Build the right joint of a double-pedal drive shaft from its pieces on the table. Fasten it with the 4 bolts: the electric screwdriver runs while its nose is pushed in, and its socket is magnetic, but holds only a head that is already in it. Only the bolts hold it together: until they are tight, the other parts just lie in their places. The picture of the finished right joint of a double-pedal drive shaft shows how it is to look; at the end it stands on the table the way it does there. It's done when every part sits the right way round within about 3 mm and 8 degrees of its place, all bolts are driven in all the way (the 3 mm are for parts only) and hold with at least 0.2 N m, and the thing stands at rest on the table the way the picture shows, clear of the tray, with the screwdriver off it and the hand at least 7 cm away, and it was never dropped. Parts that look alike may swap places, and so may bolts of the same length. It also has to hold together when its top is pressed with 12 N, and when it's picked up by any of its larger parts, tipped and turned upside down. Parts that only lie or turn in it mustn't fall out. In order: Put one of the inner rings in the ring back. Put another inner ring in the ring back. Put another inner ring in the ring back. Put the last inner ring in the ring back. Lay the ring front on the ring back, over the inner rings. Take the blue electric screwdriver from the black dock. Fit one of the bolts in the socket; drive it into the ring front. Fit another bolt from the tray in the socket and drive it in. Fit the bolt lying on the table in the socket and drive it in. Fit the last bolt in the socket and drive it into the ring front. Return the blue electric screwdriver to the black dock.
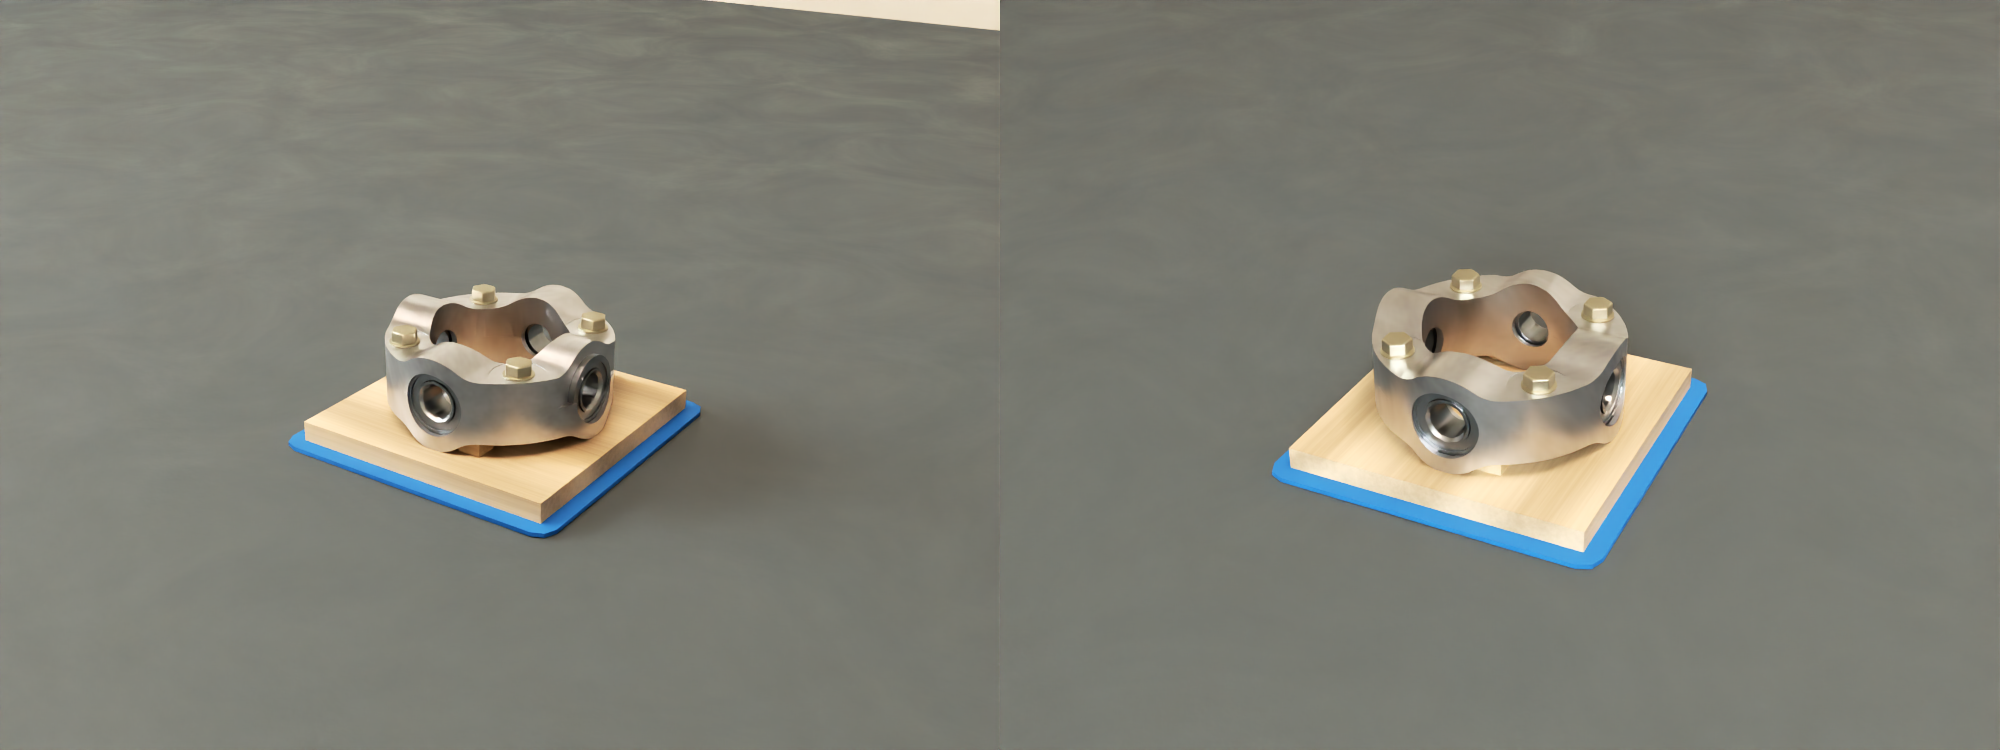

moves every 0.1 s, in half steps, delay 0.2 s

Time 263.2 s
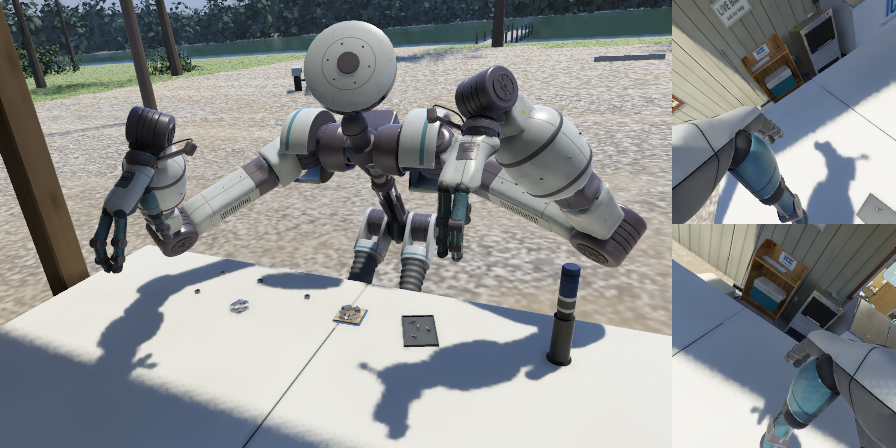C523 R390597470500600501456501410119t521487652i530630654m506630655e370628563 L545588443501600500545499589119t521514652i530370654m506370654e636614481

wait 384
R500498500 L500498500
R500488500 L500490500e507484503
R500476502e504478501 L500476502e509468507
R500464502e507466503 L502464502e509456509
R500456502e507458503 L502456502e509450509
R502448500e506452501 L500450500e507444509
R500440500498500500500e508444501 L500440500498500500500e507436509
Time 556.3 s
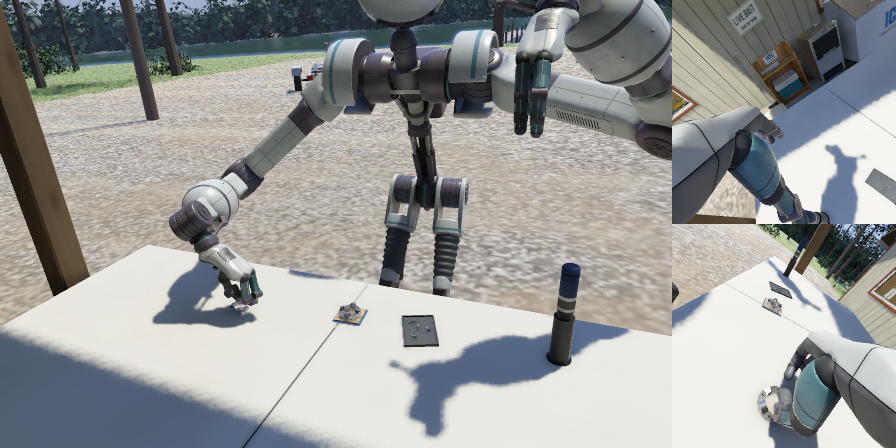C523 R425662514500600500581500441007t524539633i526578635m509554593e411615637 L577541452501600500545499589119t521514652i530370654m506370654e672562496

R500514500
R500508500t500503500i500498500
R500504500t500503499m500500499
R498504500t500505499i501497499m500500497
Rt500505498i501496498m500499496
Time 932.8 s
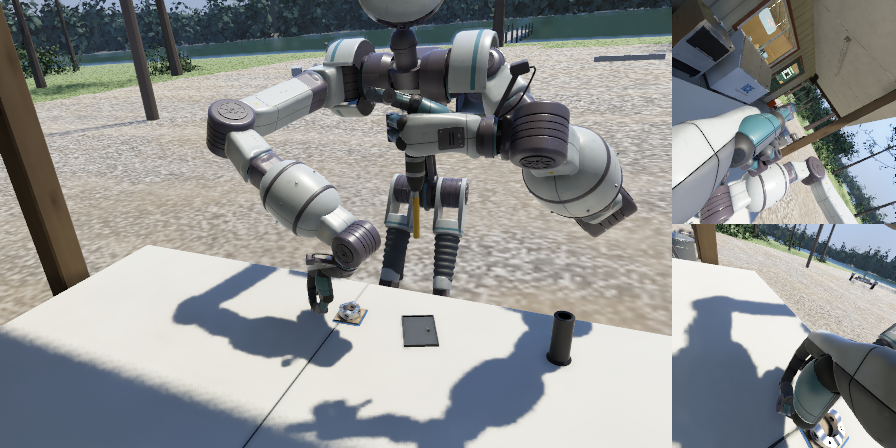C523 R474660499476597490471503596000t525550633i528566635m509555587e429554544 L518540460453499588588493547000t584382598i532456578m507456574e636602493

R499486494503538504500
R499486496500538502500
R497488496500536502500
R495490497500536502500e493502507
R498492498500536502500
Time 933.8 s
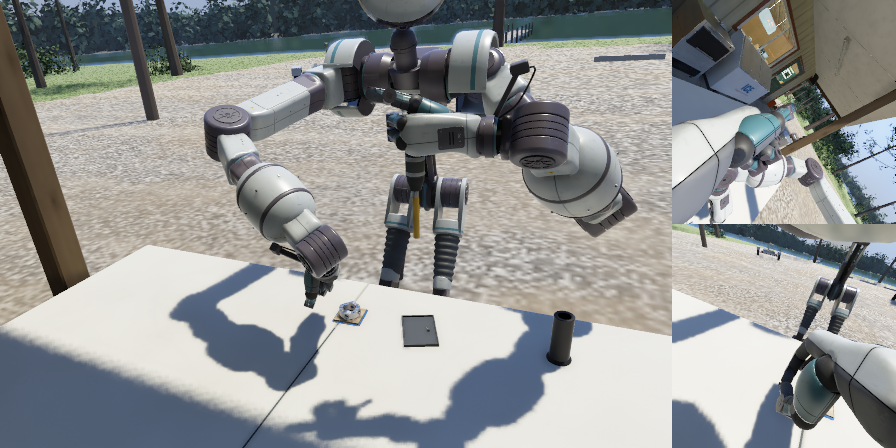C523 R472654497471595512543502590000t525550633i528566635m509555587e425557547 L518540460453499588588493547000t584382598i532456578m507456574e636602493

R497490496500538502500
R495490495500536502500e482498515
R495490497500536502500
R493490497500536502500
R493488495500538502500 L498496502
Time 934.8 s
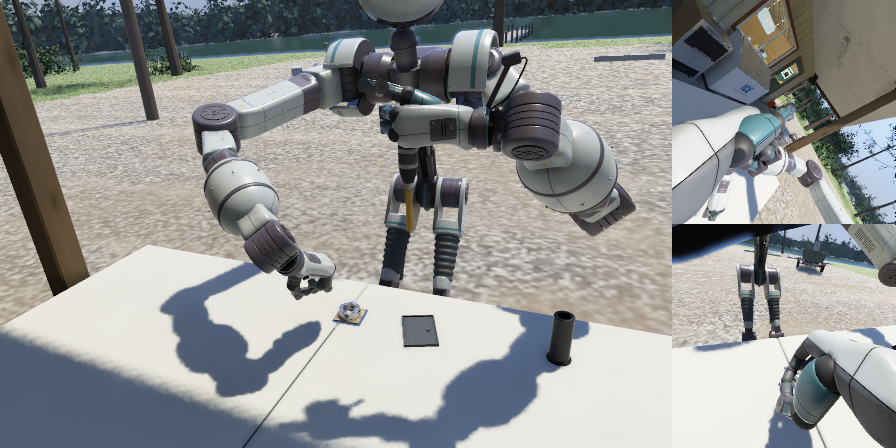C523 R470647495481593531589503545000t525550633i528566635m509555587e417557555 L514535462453500588588493547000t584382598i532456578m507456574e634601491

R491488495510536499500 L412468546
R491488495510536500500 L408484548e449494483
R493490495510534500500 L408494548
R493488495510534499500t499501499 L408498548
R493488495510536499500e481498523 L406500550
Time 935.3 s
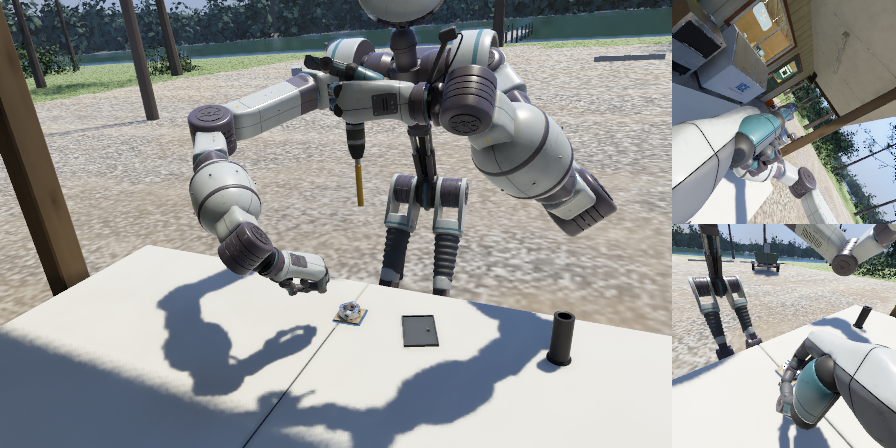C523 R469645495494589545599500513000t525550633i528566635m509555587e413558560 L492527474453500589588493546000t584382598i532456578m507456574e621597486

R493490497510536499500 L404502551
R491490497510536500500 L404504551
R491490497510536500500 L406502550e441494495
R491490495510536499500 L410500550
R491490495510536499500e476494532 L412502548
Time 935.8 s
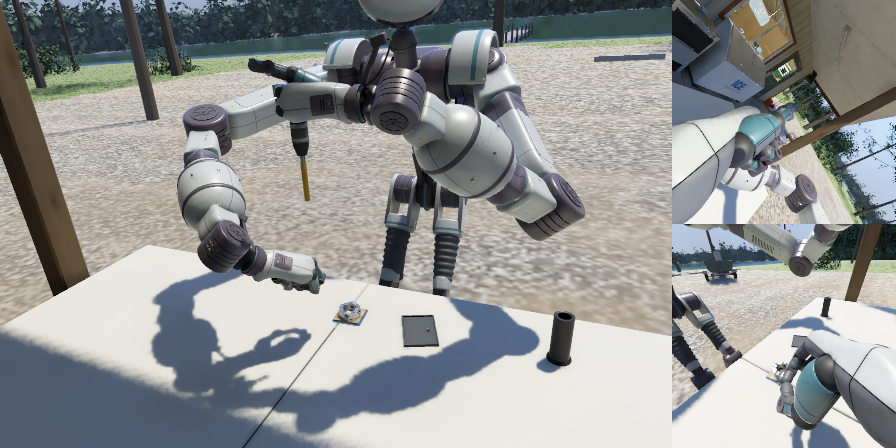C523 R468641494510584553598501480000t524550633i528566635m509555587e408558566 L467527487454500589588493546000t584382598i532456578m507456574e603597483

R492492499510536499500 L410510546
R490490500511534494500 L411522544
R490488498512532488500t501501500 L417528543e445504512
R491488497514530486500 L430538535
R489488496516530483500e489536534 L447542526
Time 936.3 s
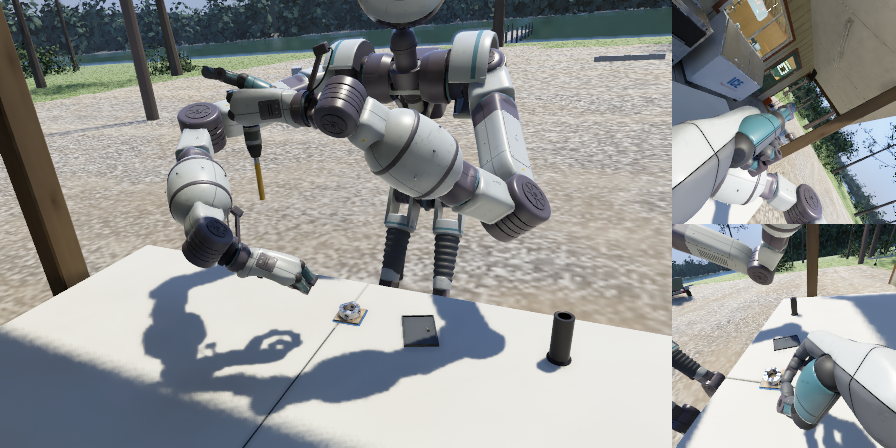C523 R466638493530578555587502450000t524550633i528566635m509555587e403558574 L443530499454500589588493546000t584382598i532456578m507456574e585597484

R490488498515528482500e490556542 L464542516
R490490500515528482500e491562548 L477530509
R490488500516530483500e491554548 L489516506
R492490501518530483500e491548548
R492490501515530482500e495548549
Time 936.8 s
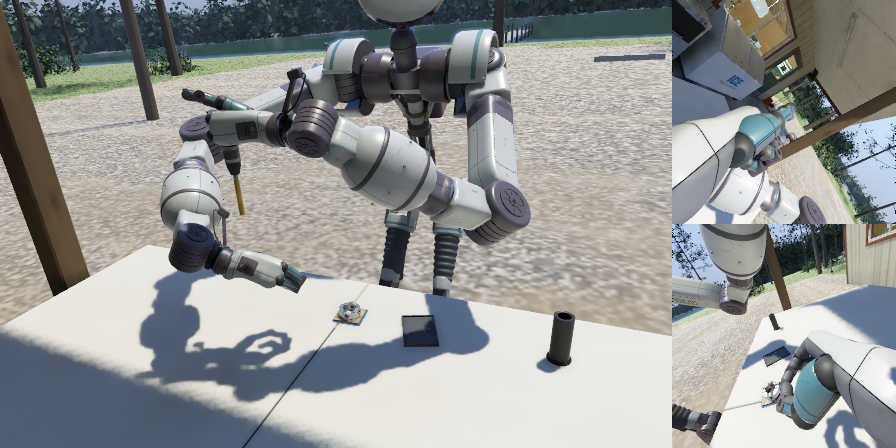C523 R464634492558561553568499427000t525550633i528566635m509555587e399571587 L431540505453499588588493547000t584382598i532456578m507456574e577601488

R492492499515530482500e498554551
R490488498515526480500e501552546
R490492500517522477500e506554540
R489490496514518472500e515558530
R493492495513514468500e526568522
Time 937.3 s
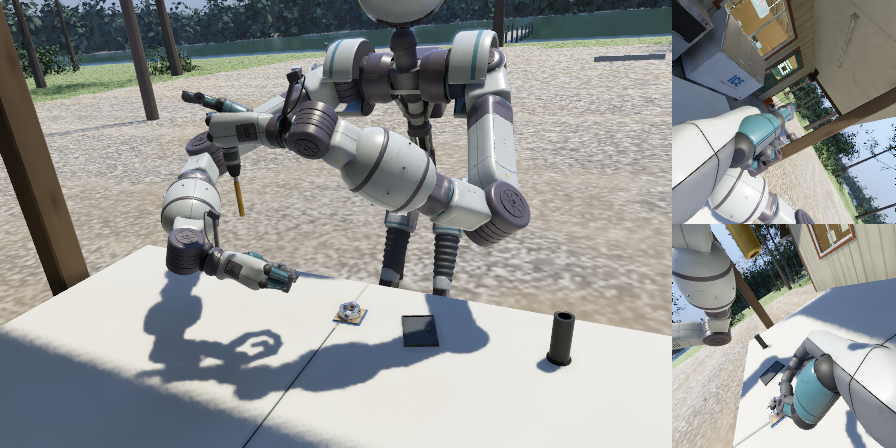C523 R462630491580541544548501412000t525550633i528566635m509555587e399584599 L432540505453500588588493547000t584382598i532456578m507456574e577601488

R495492497513512466500e533574517
R493490497513510466500e537574517
R494492499513510466500e541574516
R494494501515510463500e543574520
R496492499513510464500e545572519
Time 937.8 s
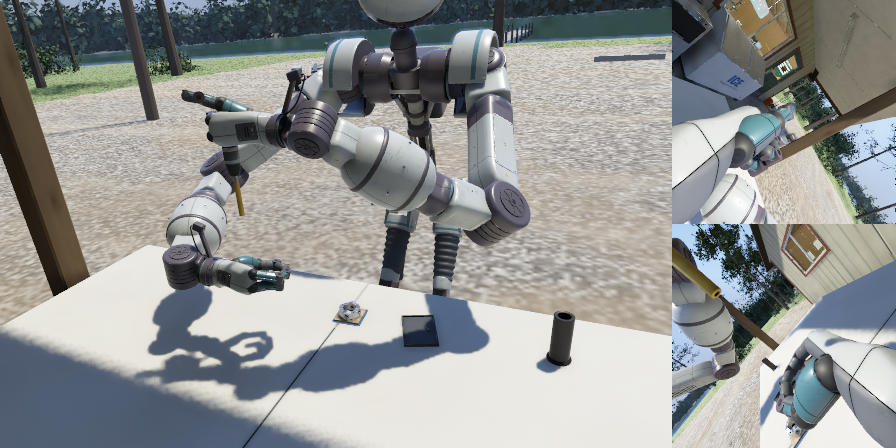C523 R461626490592514538538500408000t525550633i528566635m509555587e405598603 L432540505453500588588493547000t584382598i532456578m507456574e577601488

R496492499513510466500e547570519
R498494500509506478500
R500498500503502491500
hold
hold
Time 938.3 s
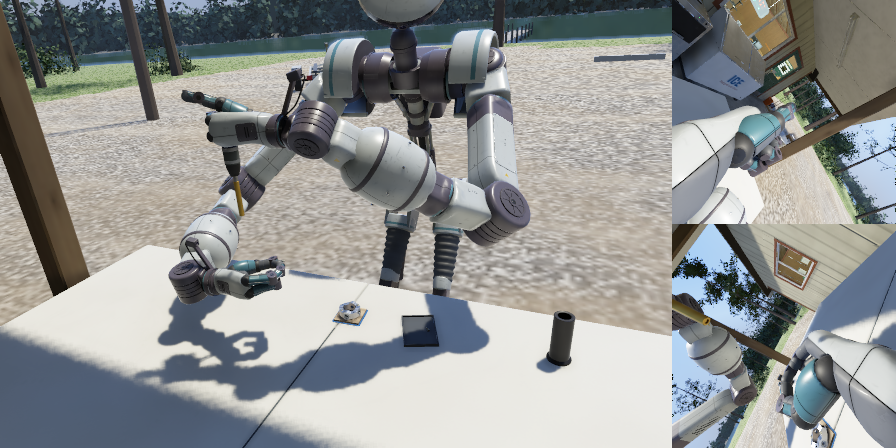C523 R459623489594487530531500405000t525550633i528566635m509555587e415615608 L432540505453500588588493547000t584382598i532456578m507456574e577601488

hold
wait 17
Rt500501499
hold
hold
hold
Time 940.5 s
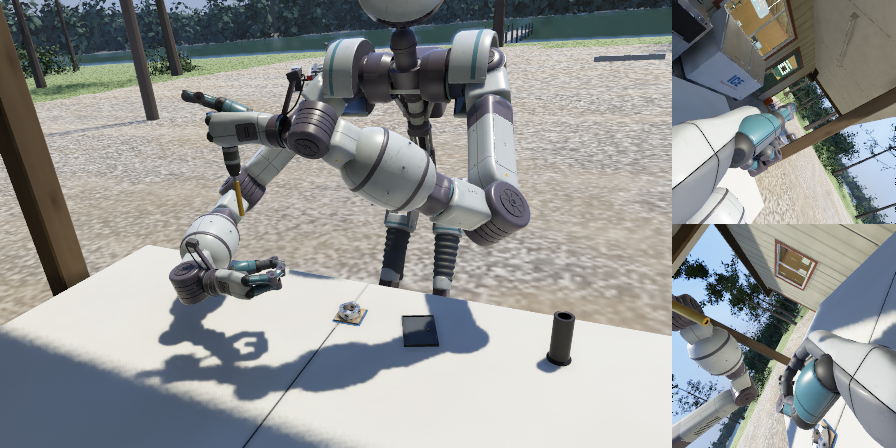C523 R459623489594486530531500405000t525550633i528566635m509555587e416615608 L432540505453500588588493547000t584382598i532456578m507456574e577601488

hold
hold
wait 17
Rt500501500
hold
hold
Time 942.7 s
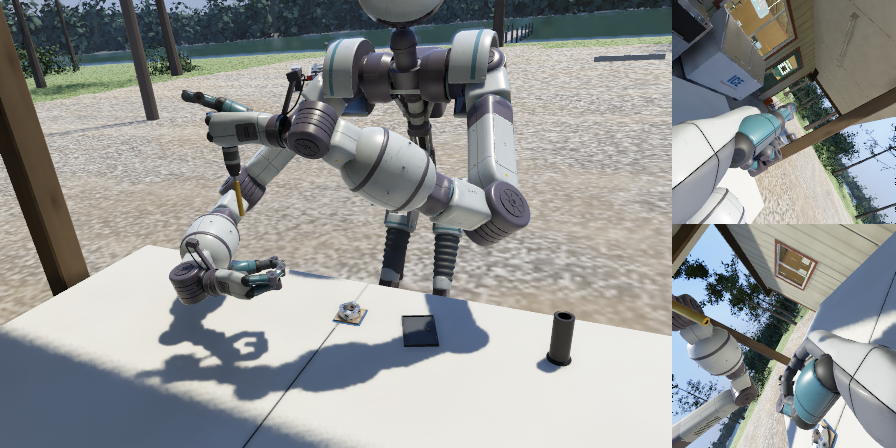C523 R459623489594486530531500405000t524550633i528566635m509555587e416615608 L432540505453500588588493547000t584382598i532456578m507456574e577601488

hold
hold
hold
hold
hold
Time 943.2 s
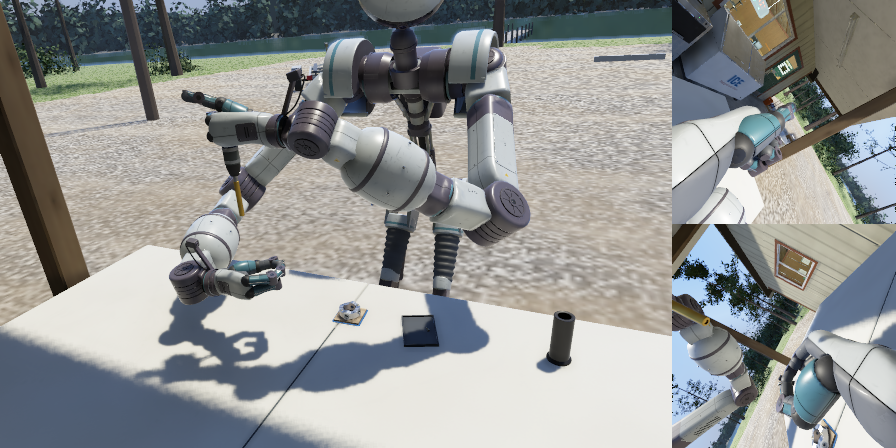C523 R459623489594486530531500405000t524550633i528566635m509555587e416615608 L432540505453500588588493547000t584382598i532456578m507456574e577601488

hold
hold
hold
Ri500499499
hold
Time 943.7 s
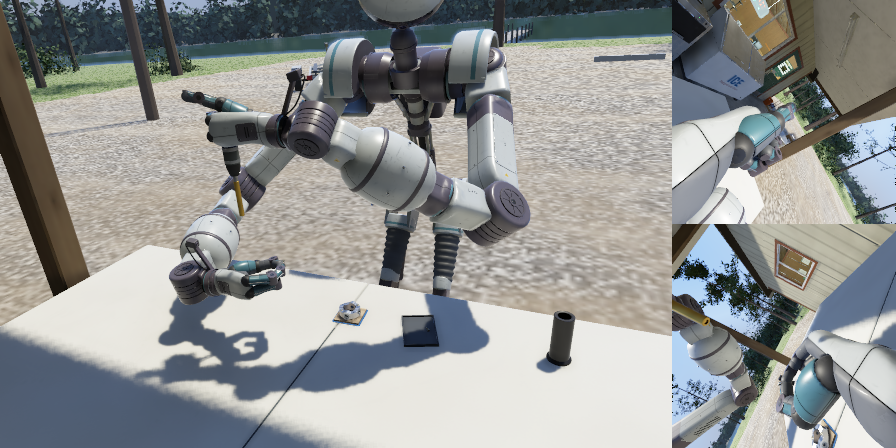C523 R459623489594486530531500405000t524550633i528566635m509555587e416615608 L432540505453500588588493547000t584382598i532456578m507456574e577601488

hold
hold
hold
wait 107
R500500500502496500500e507508493 L508504501
R502500500506488499500e517512477 L523518503500504500500
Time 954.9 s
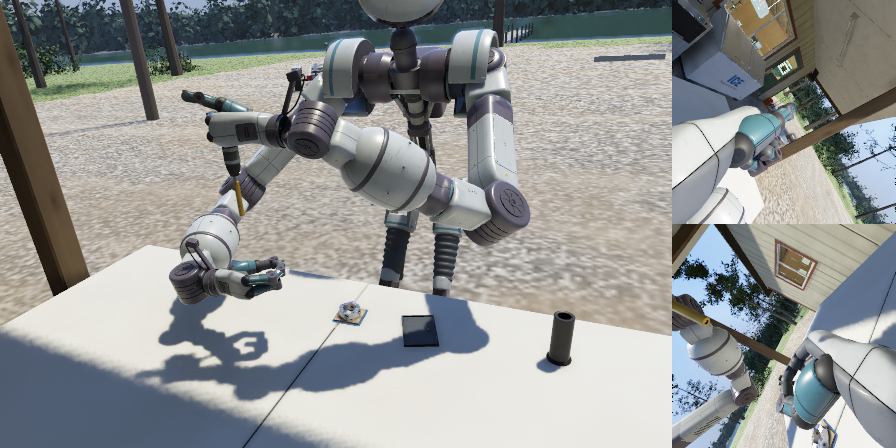C523 R459623489594486530531500405000t524550633i528566634m509555587e416615608 L432540505453500588588493547000t584382598i532456578m507456574e577601488

R502500500510482499500 L539534504500510500500
R502498498510480499500 L555546504498514500500
R500500498508482499500 L563558505498516500500
L564568507498516500500
L554572508498514500500e542542526
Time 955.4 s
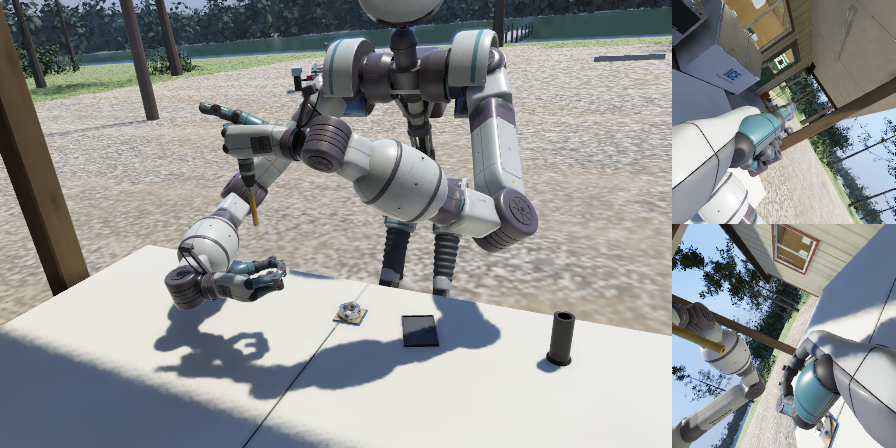C523 R459623489590483541542506410000t524550633i528566634m509555587e418616602 L441548506459499591591493541000t584382598i532456578m507456574e582607490

L538568509500510500500
R500498500 L521558507
L511548504498502500500
L504532501e510510511
L500516500
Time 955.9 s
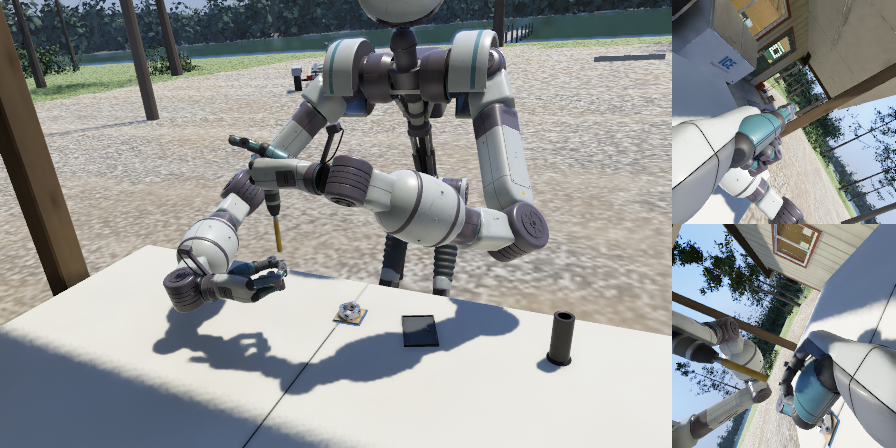C523 R459623489588482543545506411000t524550633i528566634m509555587e418615599 L452566508466498594594494534000t584382598i532456578m507456574e593619499

hold
L500500502
hold
R500498500
hold
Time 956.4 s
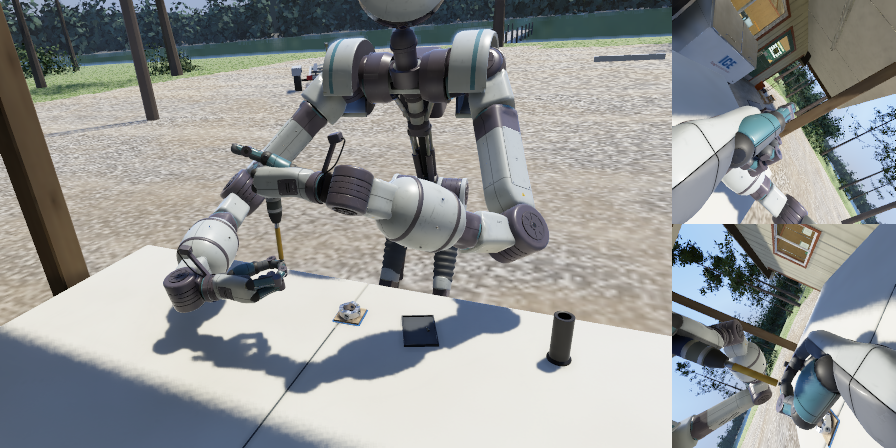C523 R459623489588482543545506411000t524550633i528566634m509555587e419615599 L453569508466498594594494533000t584382598i532456578m507456574e594620500

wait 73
L500500500
L502502500
hold
L502500500
L502500500
hold
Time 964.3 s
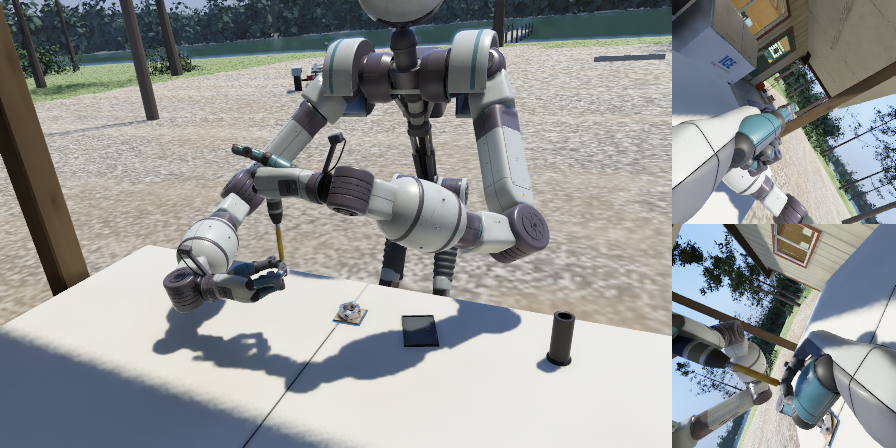C523 R459623489588482543545506411000t524550633i528566634m509555587e419615599 L453569508466499594594494533000t584382598i532456578m507456574e594620500

hold
L500500502
L500500500
L500500498
hold
L502500500
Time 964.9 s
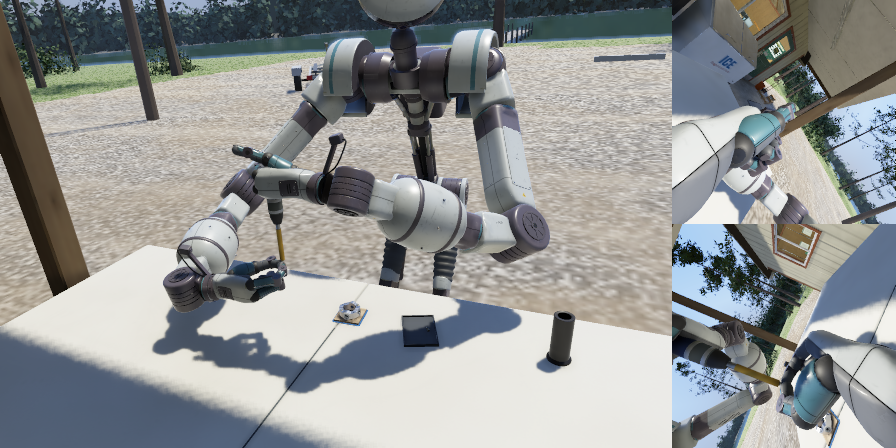C523 R459623489588482543545506411000t524550633i528566634m509555587e419615599 L453569508466499594594494533000t584382598i532456578m507456574e594620500

L504500501
L503500504
hold
L498500502
L498500500
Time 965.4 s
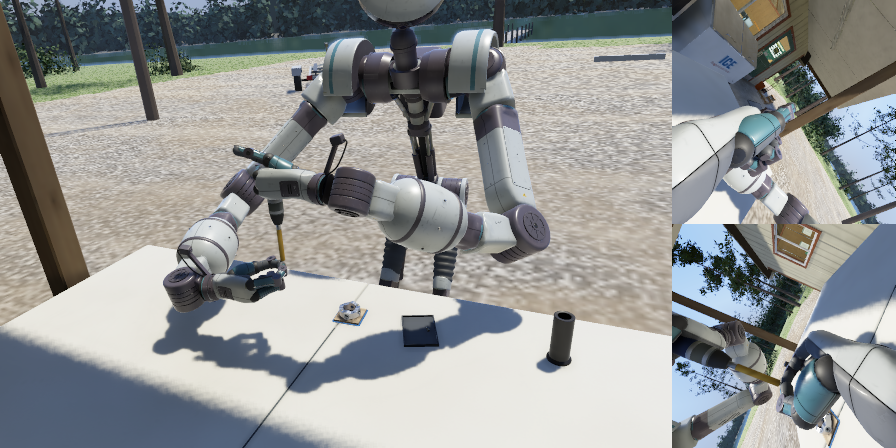C523 R459623489588482543545506411000t524550633i528566634m509555587e419615599 L453570508467499594594494533000t584382598i532456578m507456574e594620500

hold
L500500500
hold
hold
hold
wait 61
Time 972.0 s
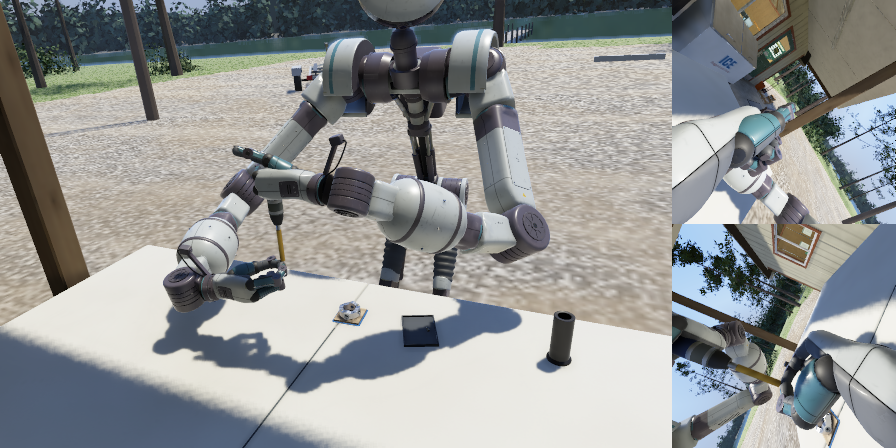C523 R459623489588482543545506411000t524550633i528566634m509555587e419615599 L453570508467499594594494533000t584382598i532456578m507456574e594620500

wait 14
Rt500501500
Rt500499500i500501500
hold
Rt500498500i500502500
Rt500498500
Rt500496500i499504500m500500502
Rt500494500i499506501m500500504
Rm500500504
hold
Rm500500502
hold
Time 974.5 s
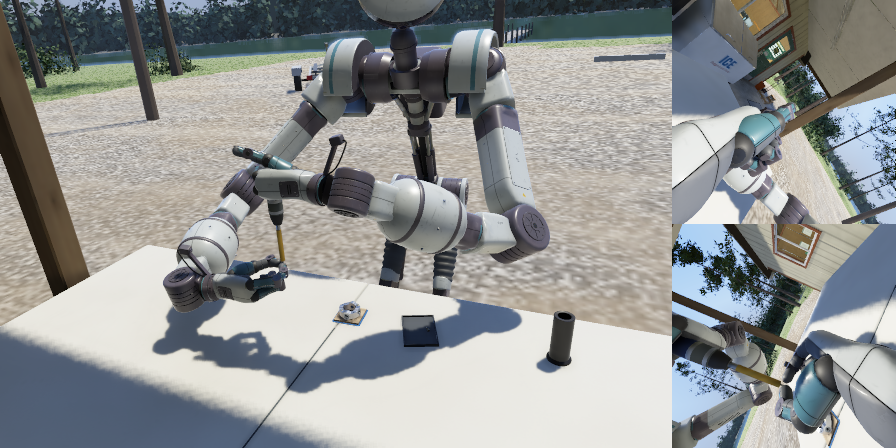C523 R459623489588482543545506411000t524543633i527573635m509555591e419615599 L453570508466499594594494533000t584382598i532456578m507456574e594620500

Rm500500502 L502494500
L502476502
L511466504498498500500
L535492515498496500500
R496502499498500502500 L559534528498494498500e576524521
R483508492495506509500 L570562536500492500500
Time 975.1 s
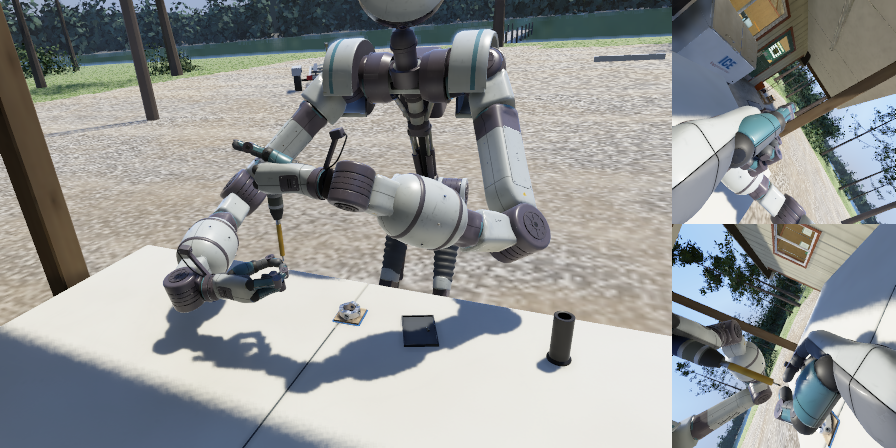C523 R459623489588482543545506411001t524543633i527574635m509555593e419615599 L455566509466499594594494534000t584382598i532456578m507456574e597620499

R464506491492512515500 L571570540500492500500
R445492510488518526500 L566580539498492500500e595538556
R436474532483522535500 L562582533498492500500
R439470541484526541500 L557584530500492500500
R452470542484528545500 L553582526500494500500
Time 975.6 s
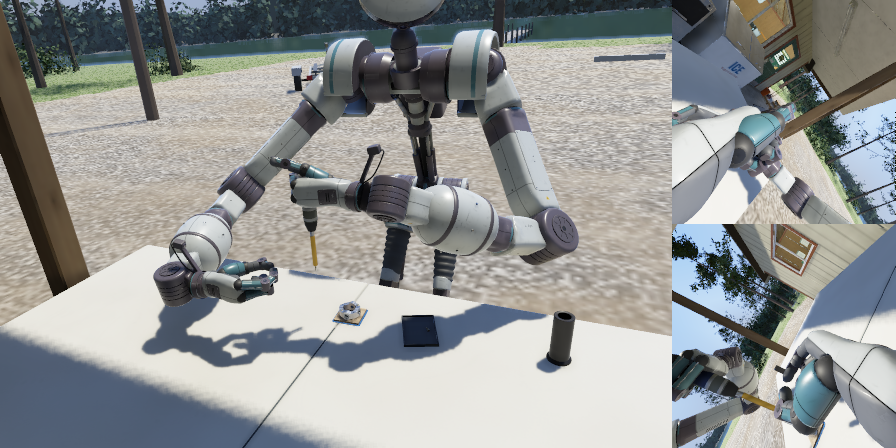C523 R450623489594499535535506406001t524543633i527574635m509555593e411610607 L472584518458499591591494542000t584382598i532456578m507456574e623630513

R458472541487530546500 L543576516498496500500
R457474539489530546500 L529564508498496498500
R458480541493530546500 L515550504
R460484540497530545500 L506534501
R469490535498526539500 L500518502
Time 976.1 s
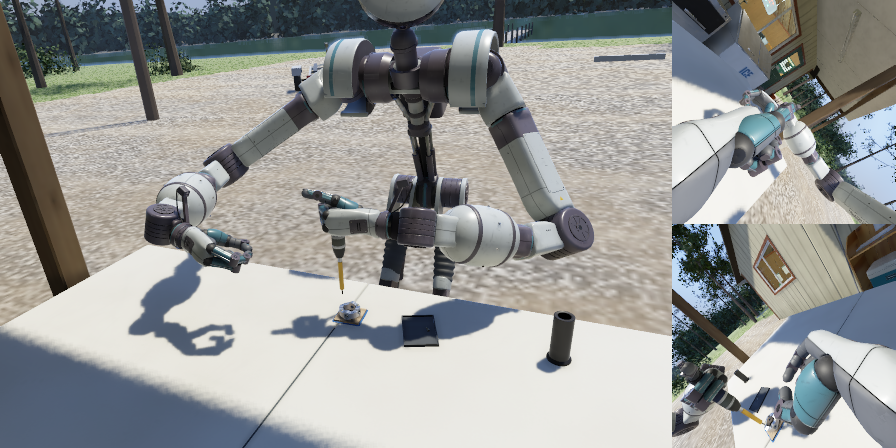C523 R439618498592538510510503401001t524543633i527574635m509555593e400598631 L483602522452499588588494547000t584382598i532456578m507456574e635635526

R480496525499520531500
R492500511498510516500e488462530 L500500498
hold
R500500500
hold
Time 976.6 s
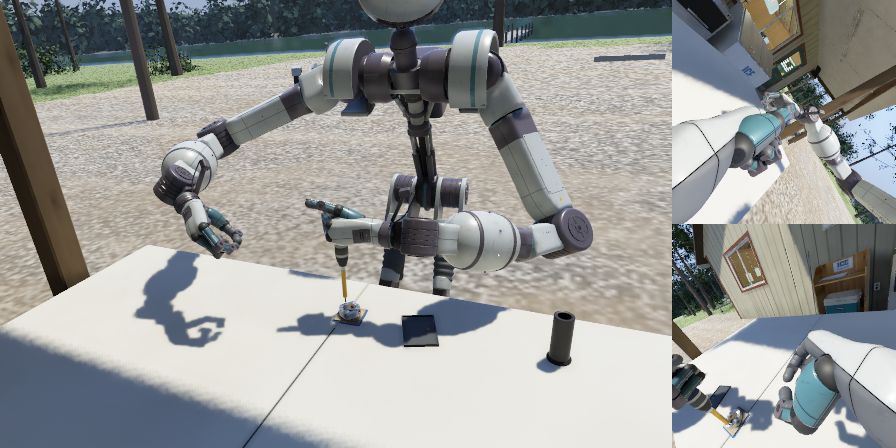C523 R431617505576564492489501401001t524543633i527574635m509555593e393581649 L484607523453499588588494547000t584382598i532456578m507456574e636637529

hold
R500500500 L500498502
hold
hold
hold
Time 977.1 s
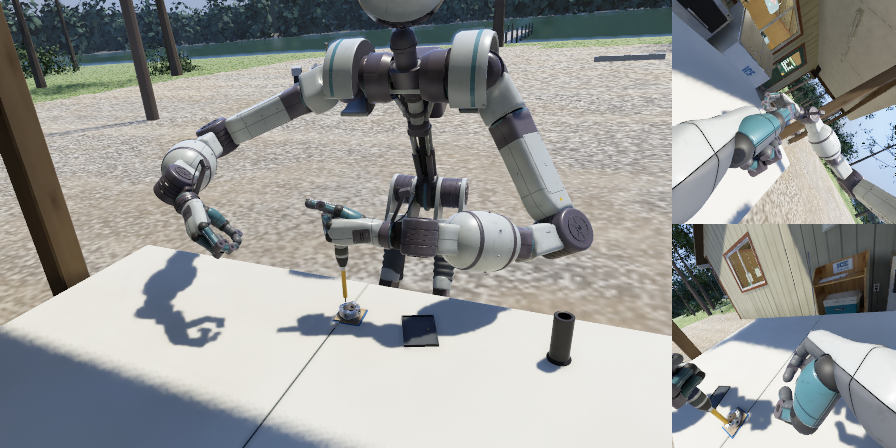C523 R431617505576564492489500401001t524543633i527574635m509555593e393581649 L484607523453499588588494547000t584382598i532456578m507456574e636636528

hold
hold
hold
hold
hold
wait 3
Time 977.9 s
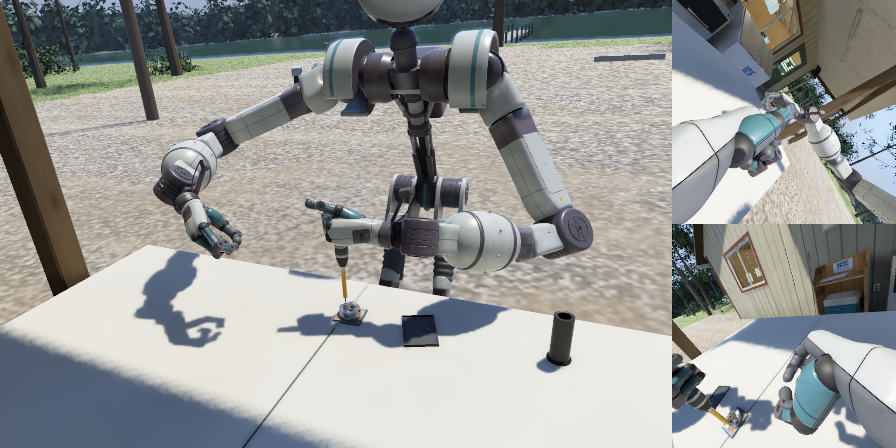C523 R431617505576564492489500401001t524543633i527574635m509555593e393581649 L484607523453499588588494547000t584382598i532456578m507456574e636636529

hold
hold
hold
hold
hold
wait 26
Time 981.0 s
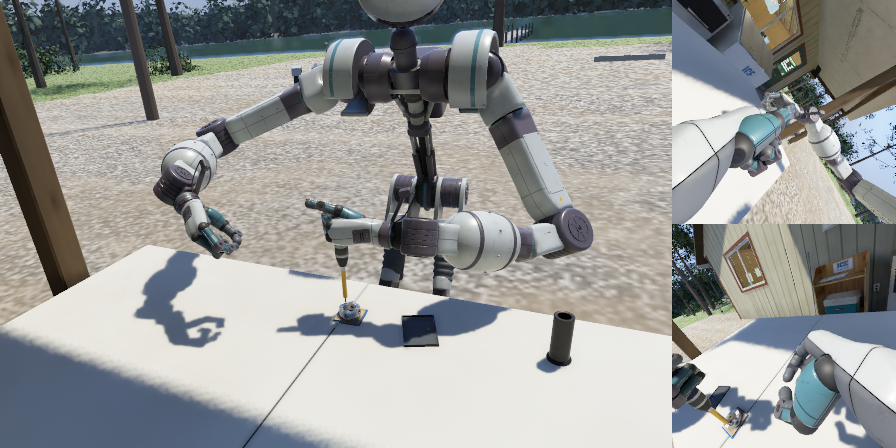C523 R431617505576564492489500401001t524543633i527574635m509555593e393581649 L484607523453499588588494547000t584382598i532456578m507456574e636636529

hold
hold
hold
L500500500
L502502500
L502504500
